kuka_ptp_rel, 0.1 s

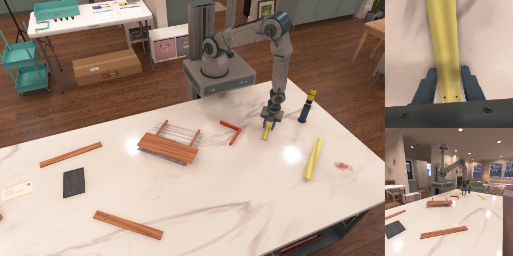R joints -23 53 5 121 -37 8 108, 413 181 15, -1 -1 -100, 71 70 -1, 35. Torso joints 591. Base. Camera 1232 -590 1047, -66 25 -70, 37 93 -1

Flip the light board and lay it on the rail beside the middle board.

GRIP(30.6)
